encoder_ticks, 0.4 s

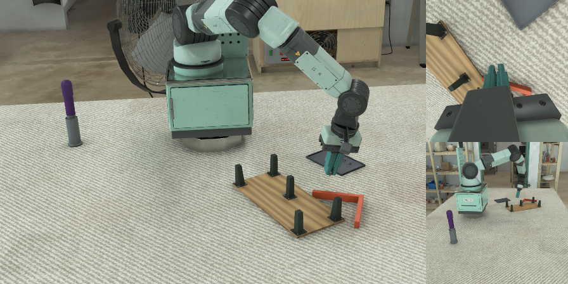R joints -20 69 39 84 -43 60 -111, 359 310 64, -20 -18 -96, -8 98 -16, 6. Camera 1819 -7 840, -91 0 -42, 3 100 -4
1824,2831,2488,3004,1556,2726,780,6

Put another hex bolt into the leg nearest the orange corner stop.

1813,2785,2419,3014,1507,2608,928,4
